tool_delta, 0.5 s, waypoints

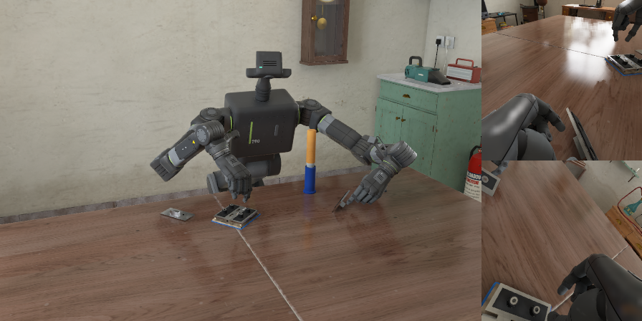R -13 577 1307, 1 100 0, 76 0 -65, 13, tips 15 27 125, 15 67 125, 6 43 74, -10 40 66, -22 39 59. L 363 631 1396, -55 79 28, 47 0 89, 24, tips 15 -19 124, 16 -72 125, 6 -44 73, -10 -40 65, -21 -39 59. Base. Camera 671, -1 33 94, 100 2 0

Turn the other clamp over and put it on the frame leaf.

R500500500500500500499t501499500i500500500m500500500r500500500l500500500 L505500539500508500505t500502500i499495501m500500501r500500501l500500501 B500500500
